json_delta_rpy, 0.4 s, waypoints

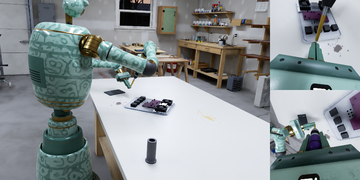R 506 -186 219, 4 50 -87, -7 -86 -50, 32. L 513 -98 88, -6 -74 -67, -100 8 0, 2. Base. Camera -716 -1223 557, 72 63 -28, 66 -75 4

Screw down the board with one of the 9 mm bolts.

{"right": {"position": {"x": -0.5, "y": 0.4, "z": -1.6}, "grip": 0.00}, "left": {"position": {"x": -0.2, "y": 0.0, "z": 0.1}, "grip": 0.00}, "base": {"forward": 0.1, "left": 0.2, "turn_left": 0.0}}
